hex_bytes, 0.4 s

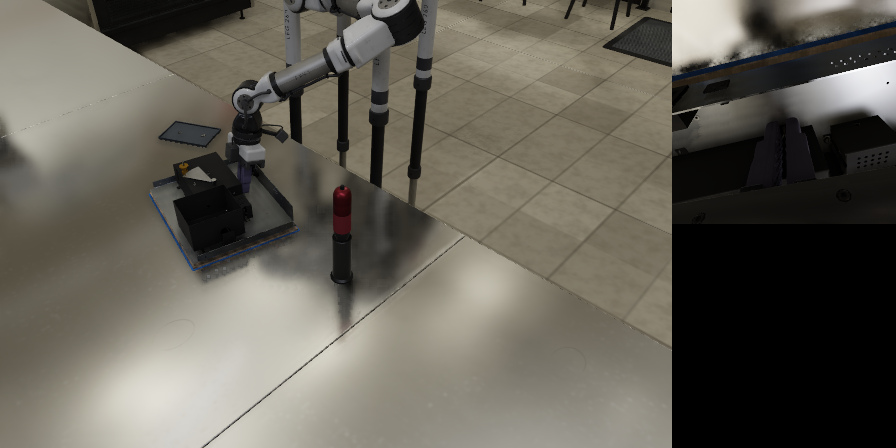R -224 818 1117, -14 98 -15, 52 -5 -85, 6. Base. Camera 856, 0 64 77, 100 0 0

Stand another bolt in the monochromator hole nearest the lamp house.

8137FC855800800800FF3800800800
